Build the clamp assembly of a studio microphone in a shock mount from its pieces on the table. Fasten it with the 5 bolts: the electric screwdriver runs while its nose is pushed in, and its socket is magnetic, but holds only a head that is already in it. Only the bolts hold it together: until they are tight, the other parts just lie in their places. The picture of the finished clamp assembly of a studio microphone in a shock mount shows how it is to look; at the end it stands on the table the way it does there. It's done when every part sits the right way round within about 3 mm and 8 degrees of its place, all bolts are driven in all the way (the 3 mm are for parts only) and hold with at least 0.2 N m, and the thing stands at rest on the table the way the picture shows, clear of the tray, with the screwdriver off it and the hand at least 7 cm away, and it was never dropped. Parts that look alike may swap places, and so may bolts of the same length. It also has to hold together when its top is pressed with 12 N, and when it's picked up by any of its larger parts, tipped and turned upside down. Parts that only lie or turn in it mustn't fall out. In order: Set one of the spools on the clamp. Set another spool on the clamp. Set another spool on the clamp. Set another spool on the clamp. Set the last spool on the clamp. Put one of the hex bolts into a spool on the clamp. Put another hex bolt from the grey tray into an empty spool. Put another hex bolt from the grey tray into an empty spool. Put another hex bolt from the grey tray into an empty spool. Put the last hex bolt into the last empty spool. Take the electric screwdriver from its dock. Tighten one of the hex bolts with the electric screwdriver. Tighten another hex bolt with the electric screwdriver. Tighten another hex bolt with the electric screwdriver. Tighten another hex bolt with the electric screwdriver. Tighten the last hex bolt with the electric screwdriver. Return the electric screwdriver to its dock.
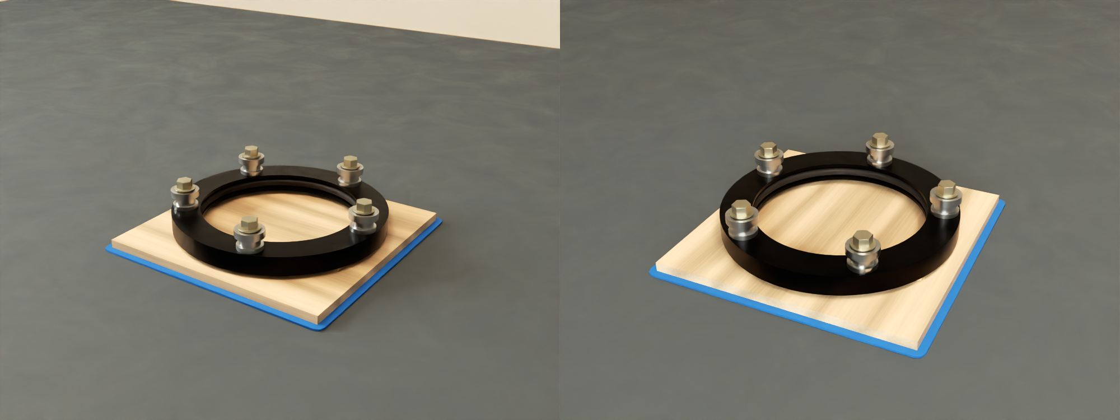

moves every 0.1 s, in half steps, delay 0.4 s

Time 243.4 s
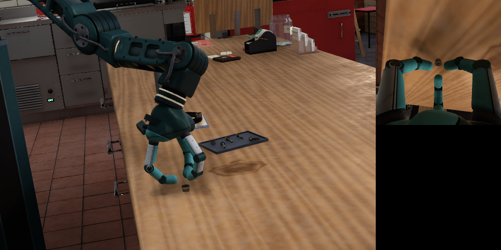C515 R486600524516598485596488523027t500478637i519511637m481511636e444526577

R500500500505420511500
R500500498504420507500
R500500500503422505500
R500500500501422504500
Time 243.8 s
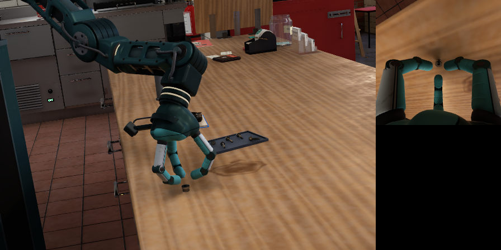C515 R486600524506600494562501579027t500478637i519511637m481511636e441531581

R500500500500424502500
R498500500500440500500
R500500500500458500500
R500500498502478500500
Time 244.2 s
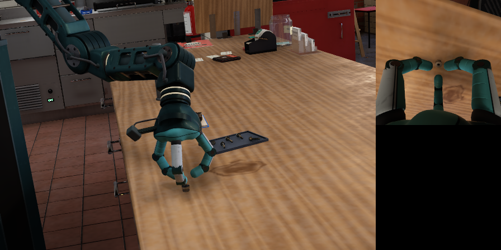C515 R486599524501600499505501600027t500478637i519511637m481511636e435538583

R500500498502492500500
hold
hold
hold
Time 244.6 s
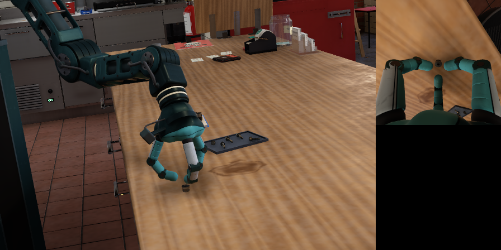C515 R486599524500600499460500592027t500478637i519511637m481511636e430542584

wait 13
R500508502
R500516502
R500524502
R500526500
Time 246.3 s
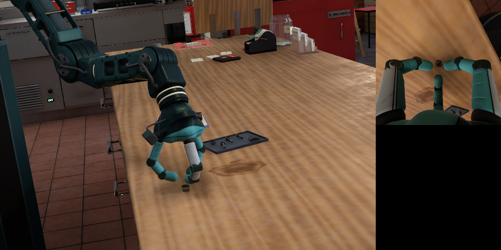C515 R486599523500600500457500590027t500478637i519511637m481511636e430542584

R500522500
R500514500
hold
hold
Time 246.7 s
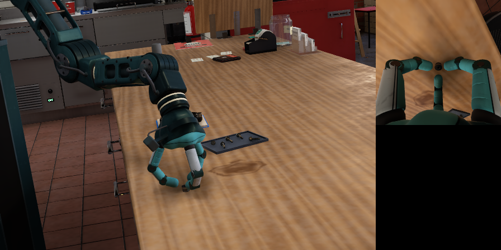C515 R486603524500600500457500590027t500478637i519511637m481511636e430542584

Rt500503500i497498500m503498500
Rt500505500i496497500m504498500
Rm504498500
Rt500504500i496498500m504498500
Rt500503500i496498500m504498500
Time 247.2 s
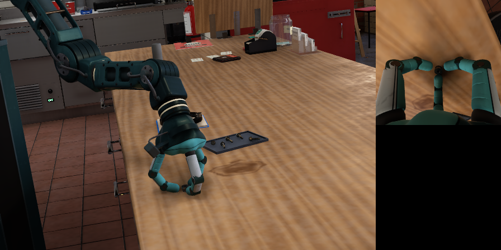C515 R486606524500600500457500590027t500478636i518511637m481511636e430542584

Rt500504500i496498500m504498500
Rt500501500i499500500m504498500
Rt500500499i498499498m502499498
Rt500501498i497498497m503498497
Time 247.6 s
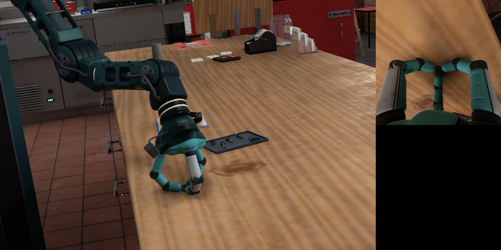C515 R486606524500600500457500590018t500483636i515508636m484509636e430542584

Rm502499498
Ri498499499
hold
hold
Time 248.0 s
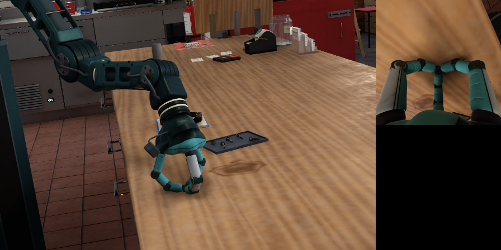C515 R486606524500600500457500590013t500485637i513507637m487508637e430542584

hold
hold
hold
hold
